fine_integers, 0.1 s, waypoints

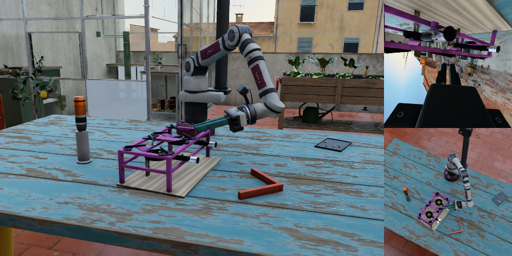R 430 118 133, 46 -86 -22, 87 48 -5, 6. Camera 1343 339 364, -94 -25 -24, -26 97 1
43042,11793,13282,9139,16273,-7984,592

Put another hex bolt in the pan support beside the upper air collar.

43061,11518,12624,9251,16303,-7946,2
